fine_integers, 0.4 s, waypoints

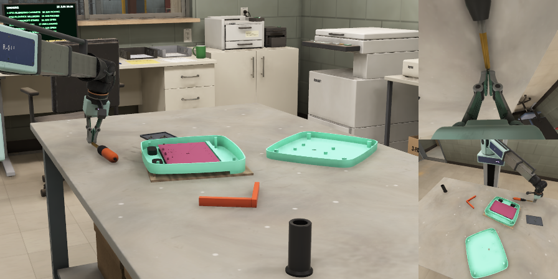R 483 641 29, -14 21 -97, -99 1 14, 2. Base. Camera 56 -1239 473, 40 89 -23, 91 -41 -1
48307,64144,2922,-21452,21969,3778,180,0,0,0

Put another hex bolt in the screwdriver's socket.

48367,64044,2882,-21702,21956,4891,0,1,3,4
